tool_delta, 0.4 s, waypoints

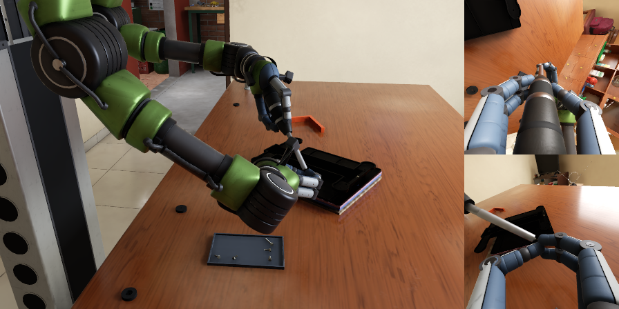R 150 384 706, 67 34 66, 65 15 -74, 0, tips 0 -4 129, 12 4 131, -12 4 131. L 104 292 787, 33 67 -67, 32 -74 -59, 20, tips 0 19 145, 12 -19 146, -12 -16 145. Base. Camera 511, -1 42 91, 100 2 0

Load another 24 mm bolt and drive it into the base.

R496505501500500500500t500500500i500498498m500499500 L500500499500500500485t500468484i500527487m500523489 B500500500
